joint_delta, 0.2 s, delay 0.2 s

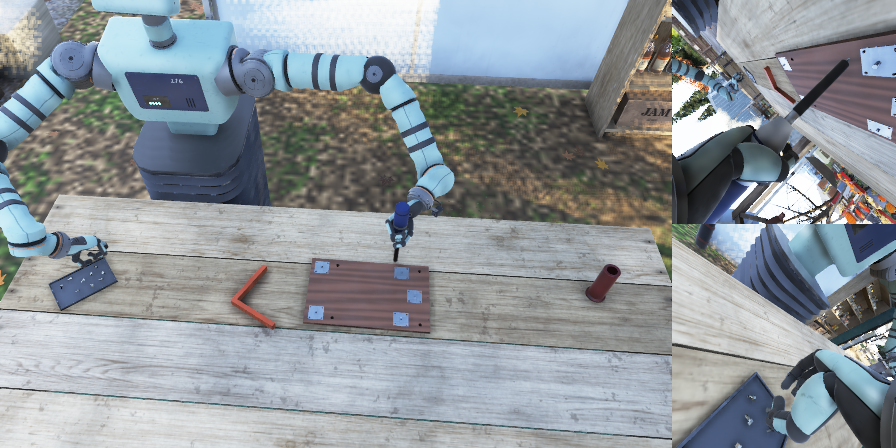R joints 64 52 -63 84 140 -95 -72, 463 -160 801, 6 6 -100, -72 70 0, 5, tips 15 27 90, 15 52 92, 6 37 62. L joints 27 102 -69 68 19 79 -63, 457 617 929, 98 8 -16, -6 99 15, 0, tips 30 -55 86, 16 -30 62, 5 -28 60. Torso joints 210. Base. Camera 1201 517 1905, -63 -5 -77, -7 100 0

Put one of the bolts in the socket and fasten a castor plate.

R512482474461509469518499m500500500 L535487448475504519487500t498491495i500493480m500491485 T496 B500500500
